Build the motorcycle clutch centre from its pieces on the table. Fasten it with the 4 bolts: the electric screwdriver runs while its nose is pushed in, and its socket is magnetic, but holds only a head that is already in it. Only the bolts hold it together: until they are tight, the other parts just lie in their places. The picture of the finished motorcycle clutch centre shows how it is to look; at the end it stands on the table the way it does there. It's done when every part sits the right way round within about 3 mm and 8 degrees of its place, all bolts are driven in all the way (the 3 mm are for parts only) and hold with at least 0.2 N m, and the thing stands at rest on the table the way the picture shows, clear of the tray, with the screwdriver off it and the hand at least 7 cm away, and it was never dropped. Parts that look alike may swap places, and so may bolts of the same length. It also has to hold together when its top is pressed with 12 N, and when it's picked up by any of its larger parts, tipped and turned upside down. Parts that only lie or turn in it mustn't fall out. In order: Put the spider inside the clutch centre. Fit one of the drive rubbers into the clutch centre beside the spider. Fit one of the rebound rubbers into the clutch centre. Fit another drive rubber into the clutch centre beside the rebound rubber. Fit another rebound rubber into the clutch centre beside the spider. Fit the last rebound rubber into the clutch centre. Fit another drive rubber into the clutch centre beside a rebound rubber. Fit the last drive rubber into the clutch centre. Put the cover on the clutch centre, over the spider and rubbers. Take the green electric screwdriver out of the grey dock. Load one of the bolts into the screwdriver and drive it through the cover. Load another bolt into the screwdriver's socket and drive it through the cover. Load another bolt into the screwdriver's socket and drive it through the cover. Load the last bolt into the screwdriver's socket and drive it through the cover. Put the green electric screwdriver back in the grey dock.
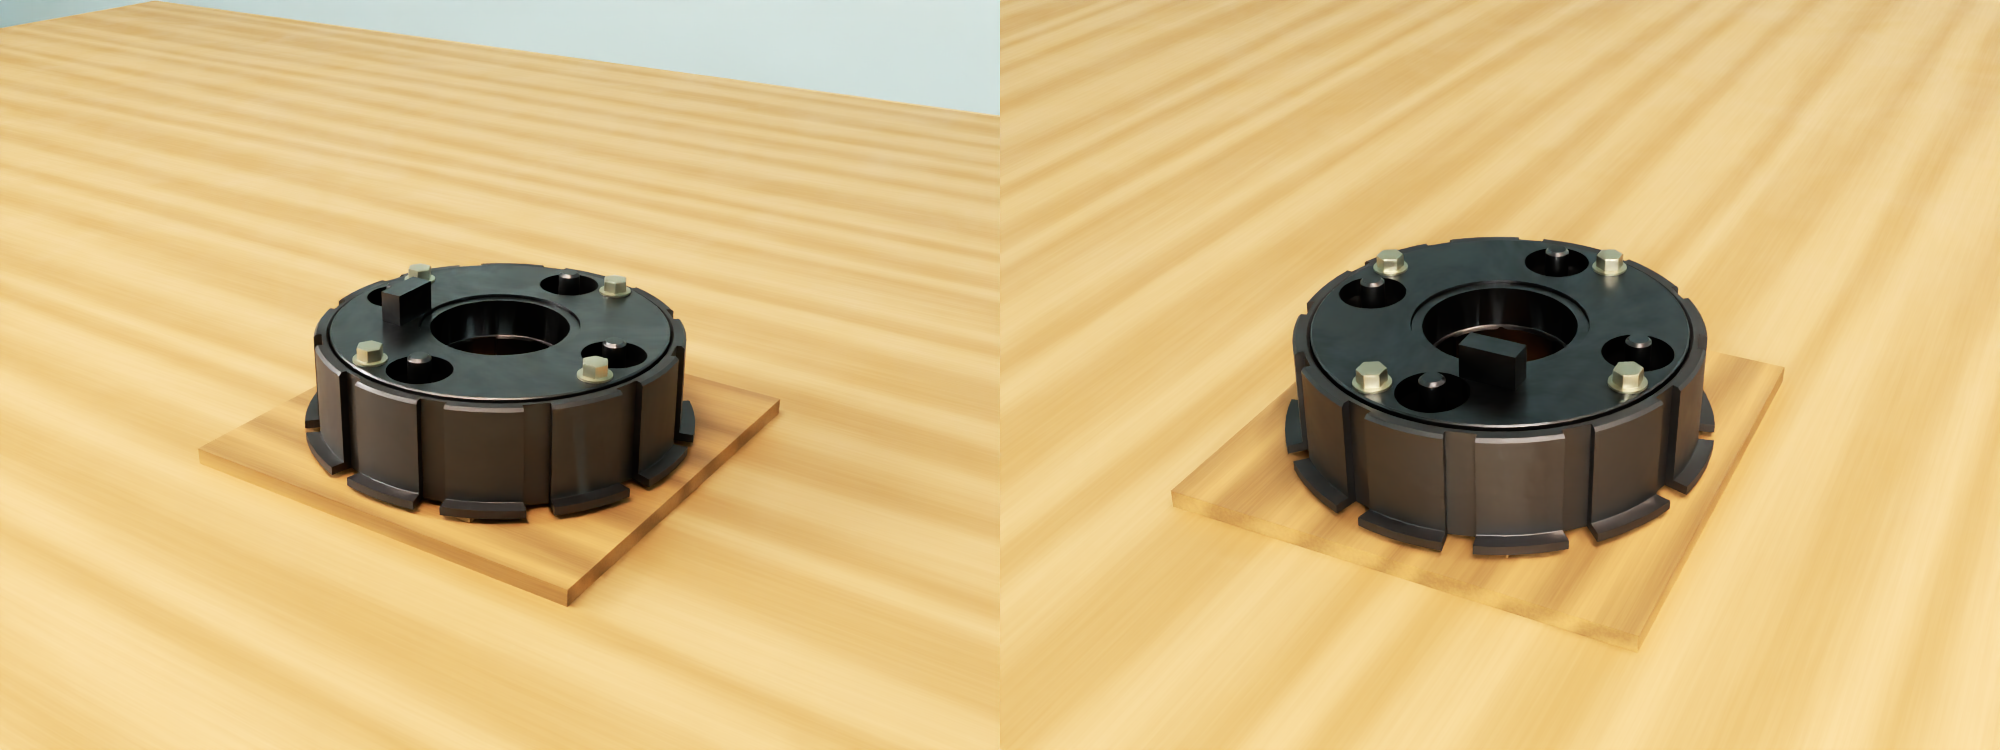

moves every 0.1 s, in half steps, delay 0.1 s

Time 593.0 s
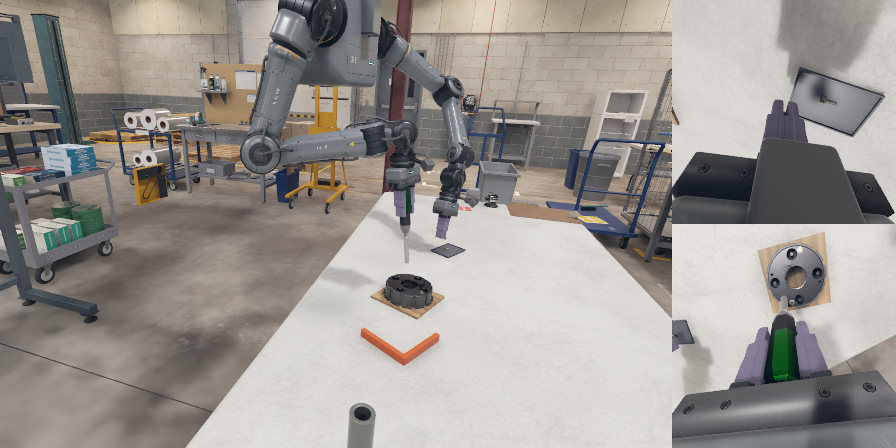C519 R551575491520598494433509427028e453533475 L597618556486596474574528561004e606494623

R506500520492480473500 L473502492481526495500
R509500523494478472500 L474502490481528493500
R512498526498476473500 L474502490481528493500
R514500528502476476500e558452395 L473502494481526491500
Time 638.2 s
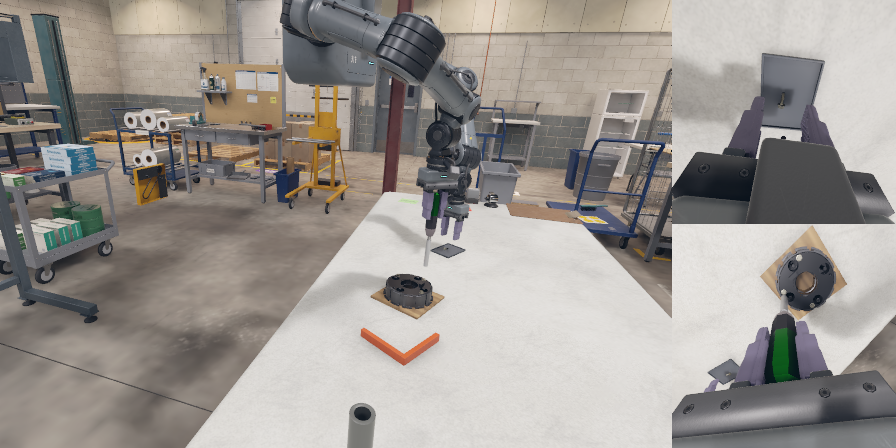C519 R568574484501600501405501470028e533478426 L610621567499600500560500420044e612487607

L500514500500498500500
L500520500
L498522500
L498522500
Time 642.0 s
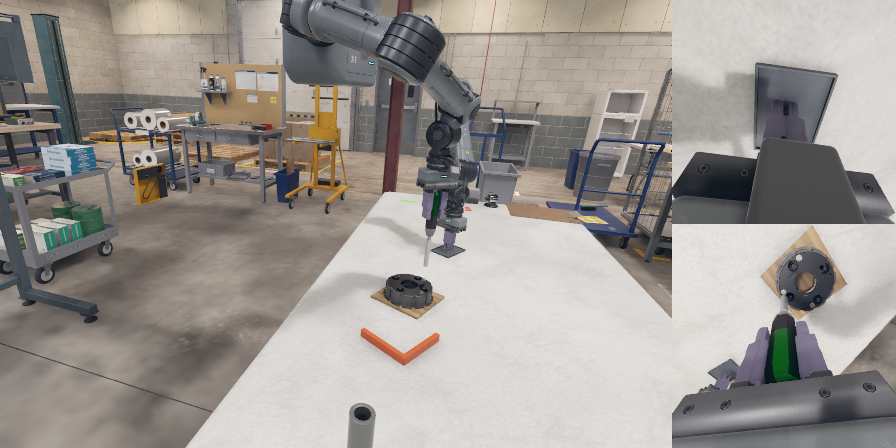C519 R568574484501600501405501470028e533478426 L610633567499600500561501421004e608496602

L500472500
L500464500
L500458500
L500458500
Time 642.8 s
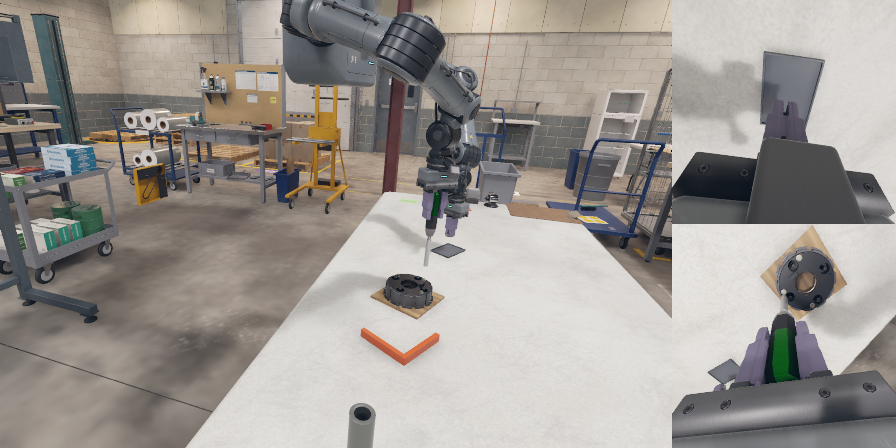C519 R568574484501600501405501470028e533478426 L610619567499600500561501421004e613485608

hold
hold
hold
hold
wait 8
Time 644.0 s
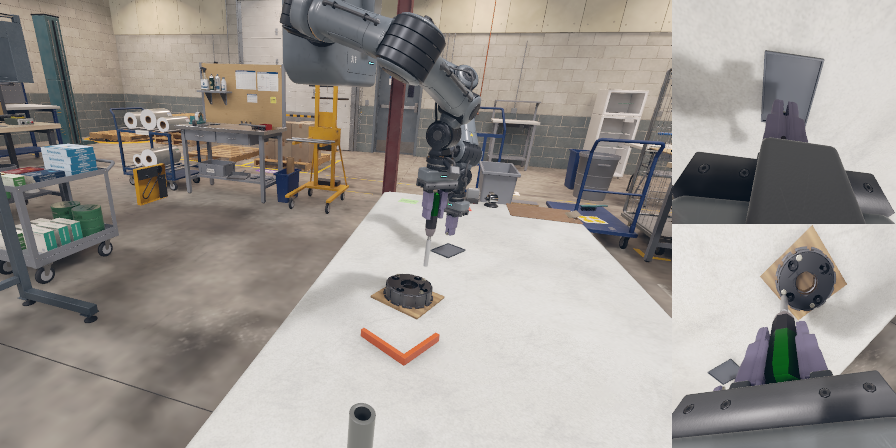C519 R568574484501600501405501470028e533478426 L610618567499600500561501421004e613485608

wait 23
R497500503502504499500 L497500497498498501500
R496502507507508497500 L489500493493496503500
R495502511511510498500 L480502491489492504500
R492502515515514497500 L472504487486488505500
R491504519519522496500 L463504483482484508500
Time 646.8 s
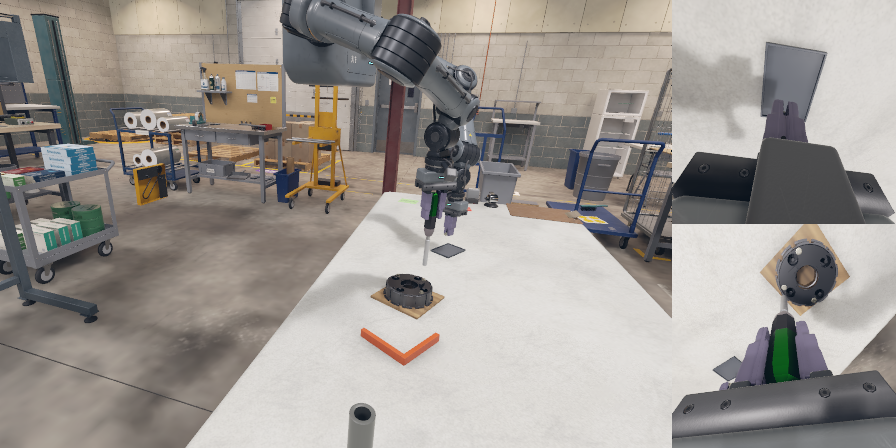C519 R567574486503600506403504476028e528480423 L607618565497600494565498424004e612486612

R489506520523524497500e458510476 L456502477477480509500
R490504524525526498500 L451502480475480510500
R490504524525526498500 L452502478474480512500
R490504524525526498500 L450504476476478515500
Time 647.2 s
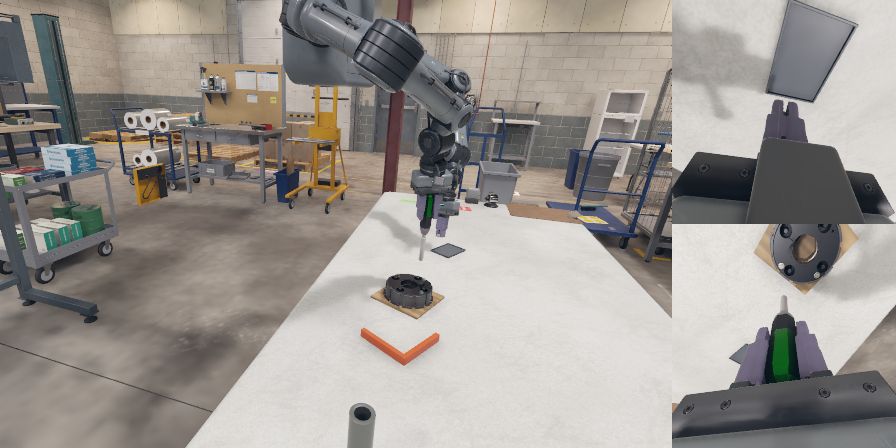C519 R565576491508597523400509496028e519483419 L597619561492597477575491435004e609489621

R489504522527524500500 L451504474476480515500
R489502522528524503500 L450502476476480515500
R491502522528524503500 L450500476475480517500
R492502523526524502500 L452502476475482519500
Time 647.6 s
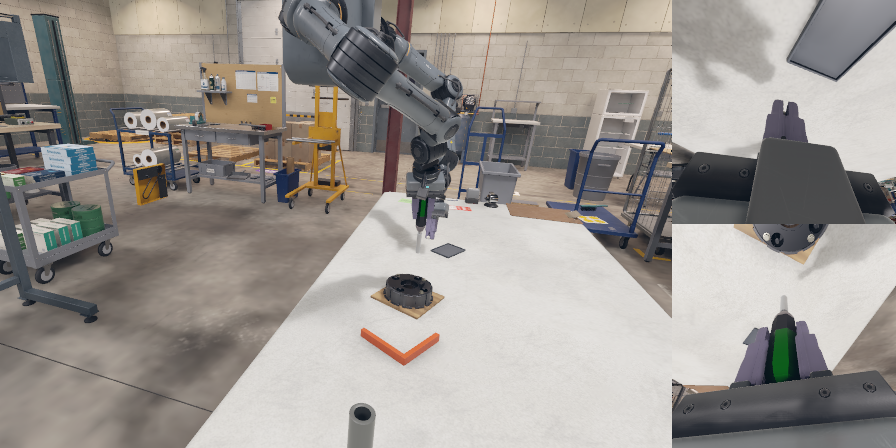C519 R563577496513591540402506517028e508487416 L586619555486590459586490449004e604495628

R492502523528524505500 L454504477477482519500
R491504522529522507500 L454502479479482518500
R489506522529522507500 L458502480480484516500
R488504524529522507500 L465502483482488514500
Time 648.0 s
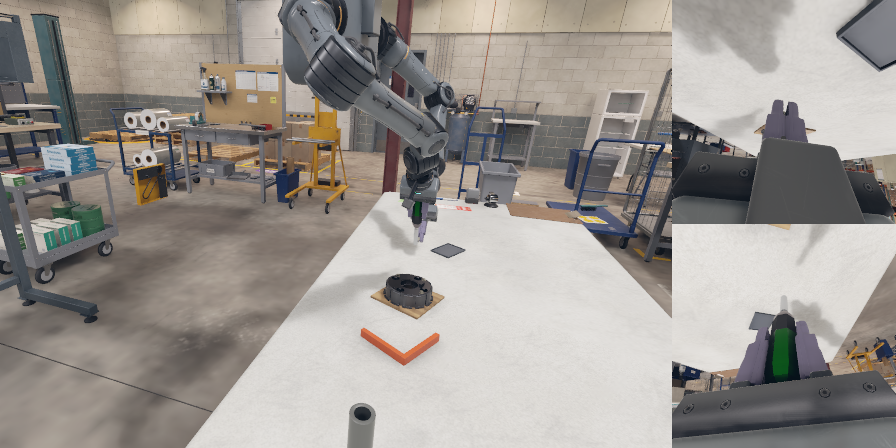C519 R561578501518581556406497534028e499491415 L576620550481579442593495463004e598501631

R489504522529520509500 L472500487487490513500
R491504520529518509500 L482498490492492508500
R491504519525516508500 L489500493495496505500
R493506519521514507500
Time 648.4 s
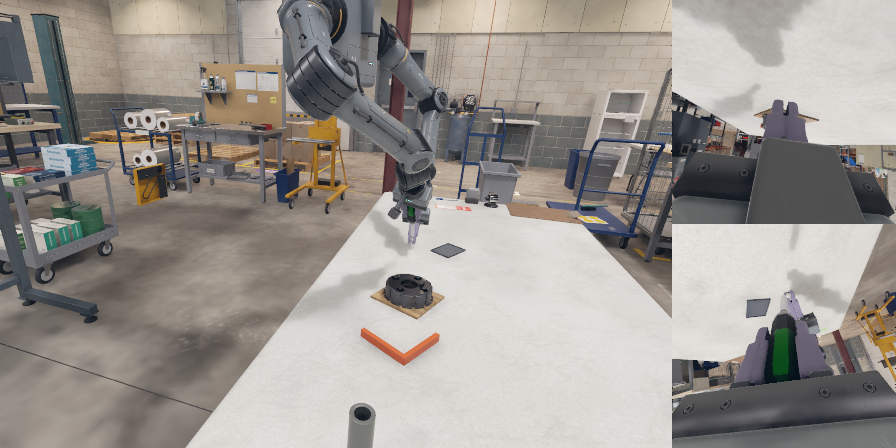C519 R559579506522569569413482546028e493495416 L570620547479572434595500470004e595504632

R497508520517510506500
R499514520511506505500
R502518519506504501500
R502520517504502501500
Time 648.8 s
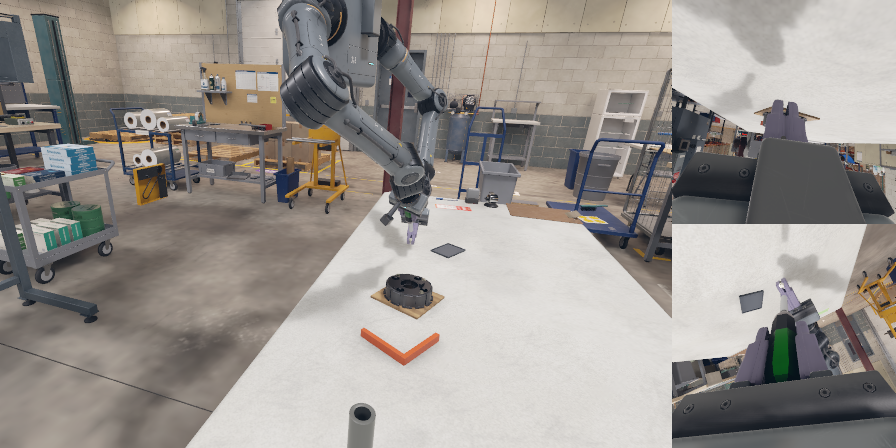C519 R558582510524562574417474549028e492499418 L570620547479572434595500470004e595504632

R503520513e516510512
R506516510
R506512508 L500500500
R501510506
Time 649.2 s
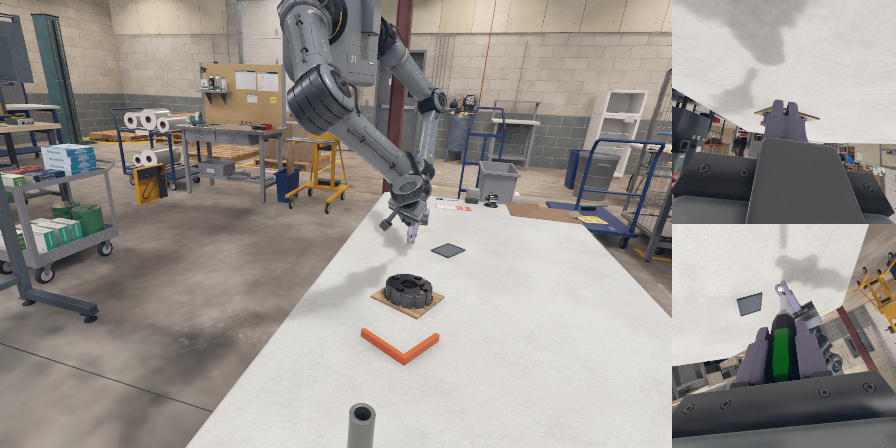C519 R559586513524562575417473549028e495501420 L570620547479572434595500470004e595504632

R499504504
hold
hold
R500500500
hold
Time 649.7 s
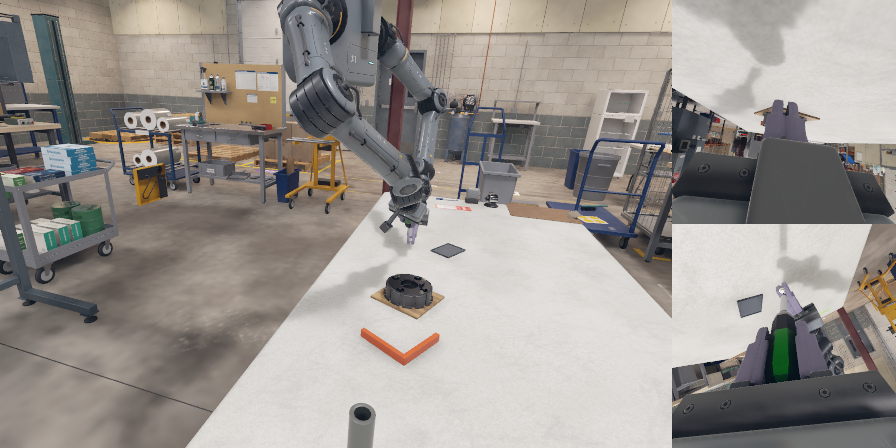C519 R559587514524562575417473549028e495502421 L570620547479572434595500470004e595504632

hold
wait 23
R500502502
R501508504
R503512507
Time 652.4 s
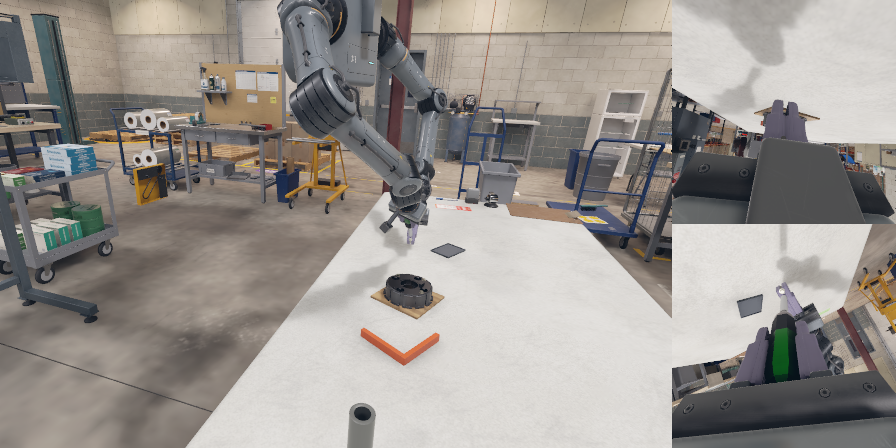C519 R559587514524562575417473549028e495502421 L570620547479572434595500470004e595504632

R504516509
R504516511
R502512511
R503510507 L500498500
